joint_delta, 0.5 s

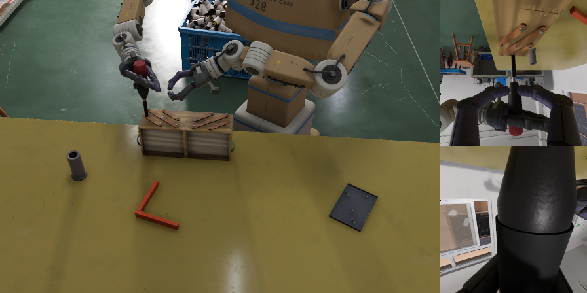R joints 64 44 -81 82 7 21 -18, 590 -133 1053, 56 83 1, -83 56 1, 0, tips 0 24 142, 0 31 157. L joints 60 3 -66 87 -34 -42 -18, 497 -135 981, 55 -67 -50, 77 64 0, 11, tips 0 14 130, 0 -14 130. Torso joints 498. Base. Camera 1282 576 1781, -60 -39 -70, -56 83 1

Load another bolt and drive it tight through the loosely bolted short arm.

R515499492504480487498500t512533466i489438477 L500500500500500500500499t500500500i500500500 B500500500
